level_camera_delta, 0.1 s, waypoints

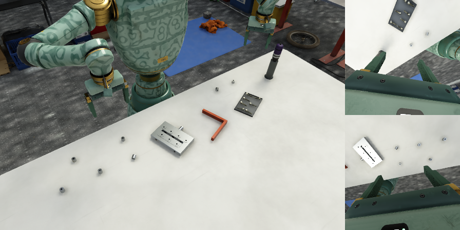R -212 621 609, 0 100 0, -83 0 -55, 110. L 390 645 1037, 0 100 0, -96 0 28, 86. Base. Camera 911, 0 74 67, 100 0 0

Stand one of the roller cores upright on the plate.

R500500500500500500500 L495516503509488505441
